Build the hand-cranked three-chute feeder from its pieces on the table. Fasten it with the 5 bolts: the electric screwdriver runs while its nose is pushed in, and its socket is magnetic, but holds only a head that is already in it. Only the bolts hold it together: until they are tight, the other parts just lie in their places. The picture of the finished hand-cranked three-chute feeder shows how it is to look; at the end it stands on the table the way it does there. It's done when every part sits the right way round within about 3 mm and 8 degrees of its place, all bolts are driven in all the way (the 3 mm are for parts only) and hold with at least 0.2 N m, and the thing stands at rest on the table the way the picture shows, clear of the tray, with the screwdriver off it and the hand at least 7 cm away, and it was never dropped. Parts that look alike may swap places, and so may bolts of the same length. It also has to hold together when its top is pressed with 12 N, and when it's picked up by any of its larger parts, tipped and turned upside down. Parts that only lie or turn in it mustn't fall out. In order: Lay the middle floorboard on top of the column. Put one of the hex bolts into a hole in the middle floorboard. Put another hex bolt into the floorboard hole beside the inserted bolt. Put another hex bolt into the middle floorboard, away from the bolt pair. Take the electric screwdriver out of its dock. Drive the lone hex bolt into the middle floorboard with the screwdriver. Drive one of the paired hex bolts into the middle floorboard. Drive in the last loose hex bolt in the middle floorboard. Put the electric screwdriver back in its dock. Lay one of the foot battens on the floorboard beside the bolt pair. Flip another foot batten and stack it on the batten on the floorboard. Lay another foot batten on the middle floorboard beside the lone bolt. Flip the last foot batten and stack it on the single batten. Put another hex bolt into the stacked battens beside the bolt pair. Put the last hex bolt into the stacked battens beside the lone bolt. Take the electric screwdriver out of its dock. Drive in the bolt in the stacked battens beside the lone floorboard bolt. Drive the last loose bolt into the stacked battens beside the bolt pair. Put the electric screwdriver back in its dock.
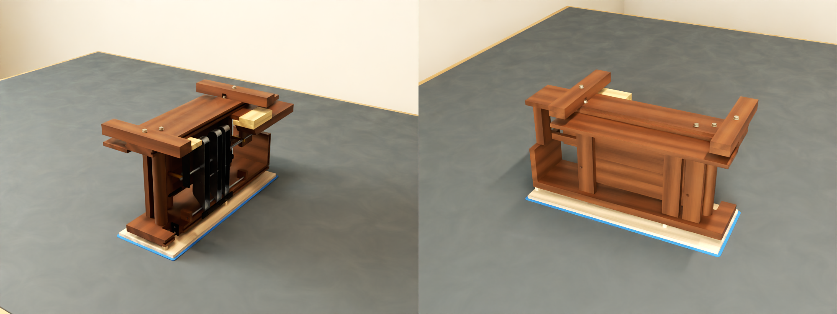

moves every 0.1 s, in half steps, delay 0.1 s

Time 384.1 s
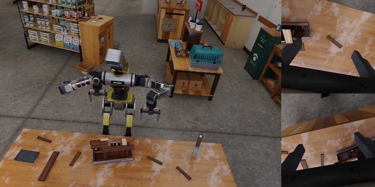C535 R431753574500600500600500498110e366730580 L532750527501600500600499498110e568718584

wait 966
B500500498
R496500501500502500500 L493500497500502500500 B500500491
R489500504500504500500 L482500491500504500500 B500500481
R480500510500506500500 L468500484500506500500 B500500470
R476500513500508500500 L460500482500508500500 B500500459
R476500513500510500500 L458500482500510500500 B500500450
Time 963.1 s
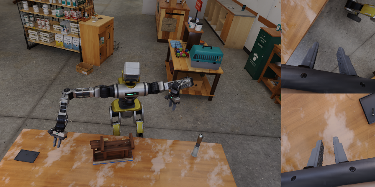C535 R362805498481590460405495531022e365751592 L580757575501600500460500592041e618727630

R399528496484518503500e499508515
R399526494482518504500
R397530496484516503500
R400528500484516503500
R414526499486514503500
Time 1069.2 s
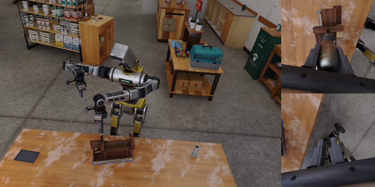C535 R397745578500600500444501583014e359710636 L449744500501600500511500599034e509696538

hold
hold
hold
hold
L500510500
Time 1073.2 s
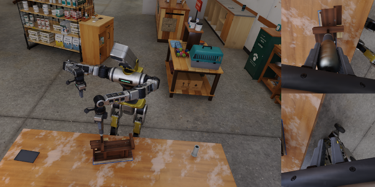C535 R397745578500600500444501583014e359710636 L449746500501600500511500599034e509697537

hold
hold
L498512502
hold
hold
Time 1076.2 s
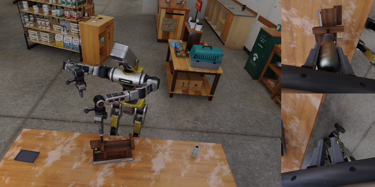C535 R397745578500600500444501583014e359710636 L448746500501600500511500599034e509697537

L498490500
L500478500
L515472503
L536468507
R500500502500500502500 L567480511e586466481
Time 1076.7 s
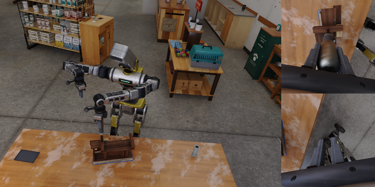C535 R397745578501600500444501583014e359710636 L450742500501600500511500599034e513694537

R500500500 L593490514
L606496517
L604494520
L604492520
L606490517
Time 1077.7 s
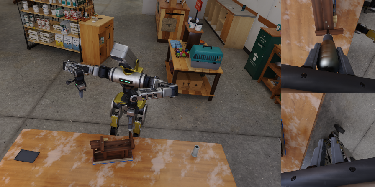C535 R397745578500600500444500583014e359710636 L500739509499600500511501599034e566689539

L511514504
L502510502
hold
hold
hold
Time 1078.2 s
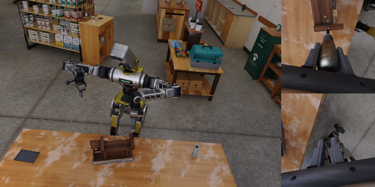C535 R397745578500600500444500583014e359710636 L504741510499600500511500599034e570690540

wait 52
L498500500
L498502500
L496504503
L495506503
L496506503
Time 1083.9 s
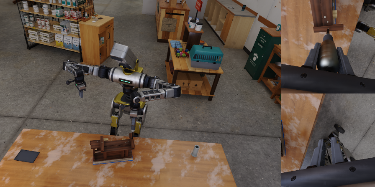C535 R397745578500600500444500583014e359710636 L503742510499600500511500599034e569690539

L498504502
hold
hold
hold
hold
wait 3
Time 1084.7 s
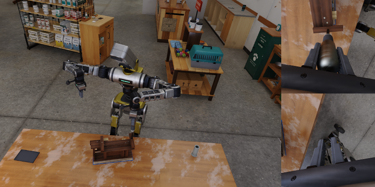C535 R397745578500600500444500583014e359710636 L503743510499600500511500599034e569691539

hold
hold
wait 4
L500506500
L500512500
L502514500
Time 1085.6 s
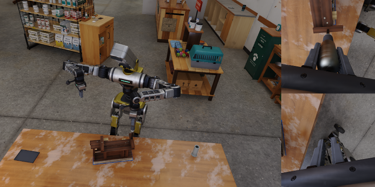C535 R397745578500600500444500583014e359710636 L502743510499600499511501599034e569691539

L502512500
hold
L500506500
L500502500
L500500500
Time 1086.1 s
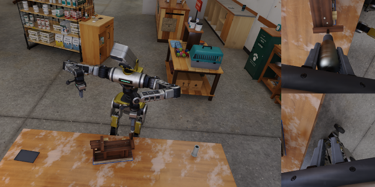C535 R397745578500600500444500583014e359710636 L502744510499600500511500599034e569691539

L500500500
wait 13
L500504500
L500506500
L500508500
L500508500
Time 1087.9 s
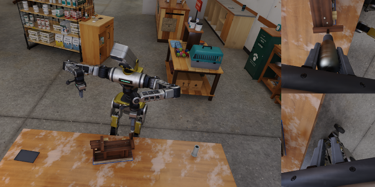C535 R397745578500600500444500583014e359710636 L502744510499600500511500599034e569691539

L500508500
L500508500
L500508500
hold
L500508500
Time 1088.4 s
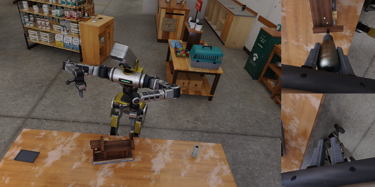C535 R397745578500600500444500583014e359710636 L502744510499600500511501599034e569691539

hold
hold
L500508500
hold
hold
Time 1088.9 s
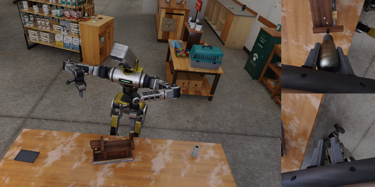C535 R397745578500600500444500583014e359710636 L502745510499600500511501599034e569691539

L500508502
hold
L500508500
hold
L498508500
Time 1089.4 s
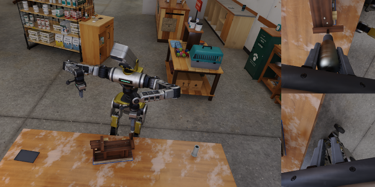C535 R397745578500600500444500583014e359710636 L502745510499600499511501599034e569691539

hold
hold
L500508500
hold
L500508498
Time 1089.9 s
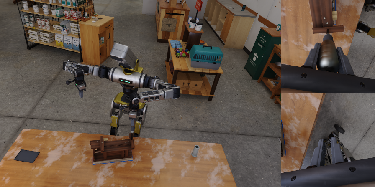C535 R397745578500600500444500583014e359710636 L502745510500600499511501599034e569691539

hold
L500510500
hold
hold
hold
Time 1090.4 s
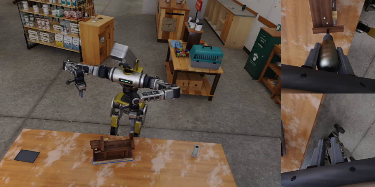C535 R397745578500600500444500583014e359710636 L502745510500600499511501599034e569692539

hold
hold
L500508500
L500510502
hold
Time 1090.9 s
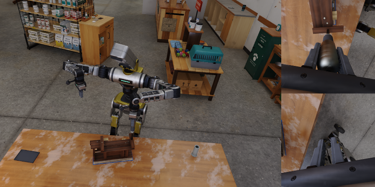C535 R397745578500600500444500583014e359710636 L502745510500600500511501599034e569692539

hold
L500508500
L502508500
hold
L500510500
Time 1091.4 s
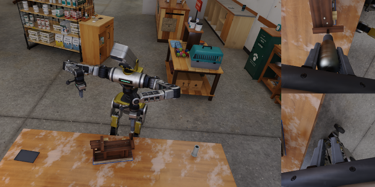C535 R397745578500600500444500583014e359710636 L502746510499600499511501599034e569692539

hold
hold
hold
L500510500
hold
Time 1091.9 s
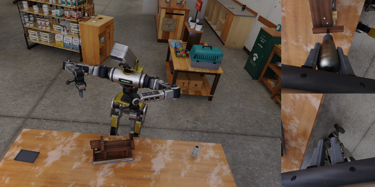C535 R397745578500600500444500583014e359710636 L502746510500600499511501599034e569692539

hold
hold
hold
L500510500
hold
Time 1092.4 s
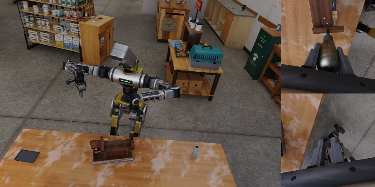C535 R397745578500600500444500583014e359710636 L502746510500600500510501599034e569692538

hold
L500510498
hold
L500510500
hold
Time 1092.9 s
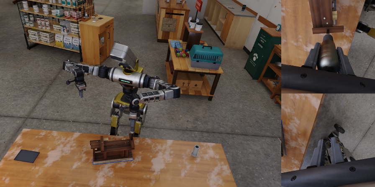C535 R397745578500600500444500583014e359710636 L502746510500600500511500599034e569692538

hold
hold
hold
hold
hold
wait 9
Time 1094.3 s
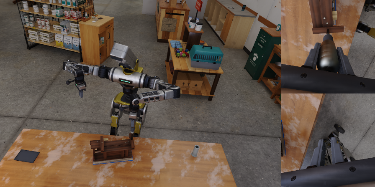C535 R397745578500600500444500583014e359710636 L502746510500600500511500599034e569692538

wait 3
L500508500
L500504500
L500496500
L500486500
L504476501
L511468502
L525474503e519488514
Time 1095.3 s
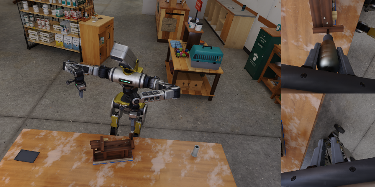C535 R397745578500600500444500583014e359710636 L503743510500600500511500599034e570691539

L550490504
L574502503
L593508504
L599510506
L602512510
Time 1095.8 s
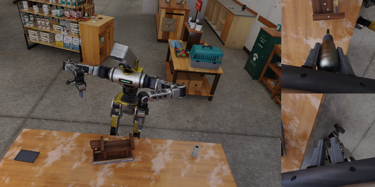C535 R397745578500600500444500583014e359710636 L518742511499600500511500599034e582693545

L602514510
L604512508e561532557
L603508506
L601506506
L601508506
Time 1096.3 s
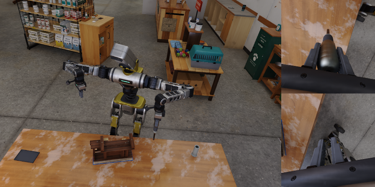C535 R397745578500600500444500583014e359711636 L549746514499600500511500599034e602706563

L603508506
L603508506
L601508506
L603508504
L605506503
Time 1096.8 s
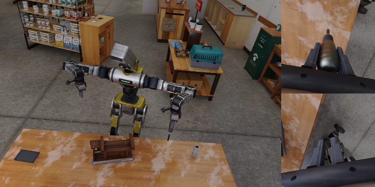C535 R397745578500600500444500583014e359711636 L574748515499600500511500599034e609714575

L605506503
L601506506
L598506509
L600508508
L601510506
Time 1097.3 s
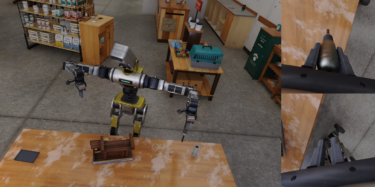C535 R397745578500600500444500583014e359711636 L602751517499600501511499599034e612721583

L601510504
L593508504e500504498
Re501494504 L574506501
L555508499
L530520498
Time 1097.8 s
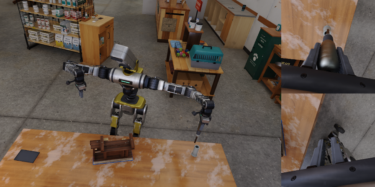C535 R397744578500600500444500583014e359710636 L628754519498600501511499599034e612721585

L512530500
L504528499
L500518500
L498508500
hold
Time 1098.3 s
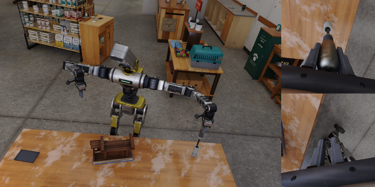C535 R397745578500600500444500583014e359710636 L631761519499600501511499599034e612722586

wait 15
L500498500
hold
hold
hold
hold
L500498500
L500502500
L502510500
L502522500
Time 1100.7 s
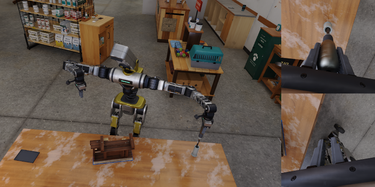C535 R397745578500600500444500583014e359710636 L631762519499600501511500599034e613722586

L502528502
L504530501
L502532500
L500538500
L498544498
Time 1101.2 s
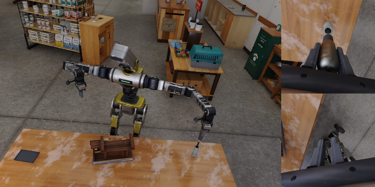C535 R397745578500600500444500583014e359710636 L632769519499600501511499599034e613722587

L498548500
L498546500
L498540502
L498532502
L498526500
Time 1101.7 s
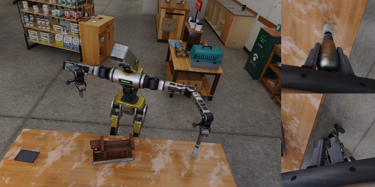C535 R397745578500600500444500583014e359710636 L632783519499600501511499599034e613722588

L500520500
L502514500
L502510500
L500504498
hold
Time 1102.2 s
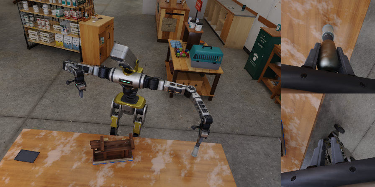C535 R397745578500600500444500583014e359710636 L632788519499600501511499599034e613722587

hold
hold
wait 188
L500504498498500500528
hold
L500504500
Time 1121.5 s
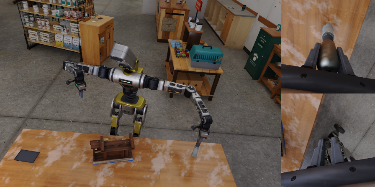C535 R397745578500600500444500583014e359710636 L632788518499600501511499599060e613722586

hold
L500498502
L500494502
L500482500
L500462498
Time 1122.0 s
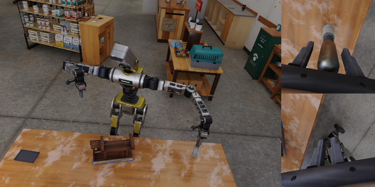C535 R397745578500600500444500583014e359710636 L632787519499600500511500599062e613722587

L497440496e500506500
L498420498
L500414500
L500424502
L498444502
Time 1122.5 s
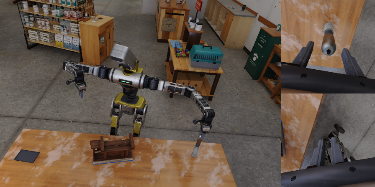C535 R397745578500600500444500583014e359710636 L631771518499600500511500599062e613723587

L500466500
L500484500
L500494500
hold
hold
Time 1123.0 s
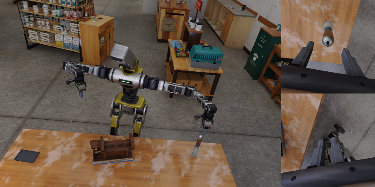C535 R397745578500600500444500583014e359710636 L631762519499600500511500599062e613722586

hold
hold
hold
hold
hold
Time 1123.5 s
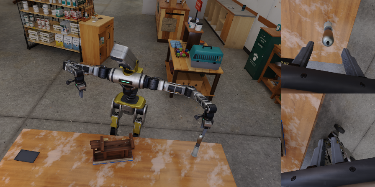C535 R397745578500600500444500583014e359710636 L631762519499600500511500599062e613722586

hold
hold
hold
hold
hold
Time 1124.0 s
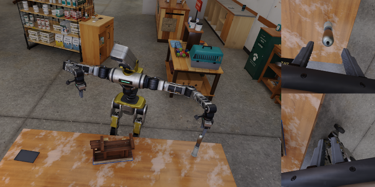C535 R397745578500600500444500583014e359710636 L631762519499600500511500599062e613722586

done
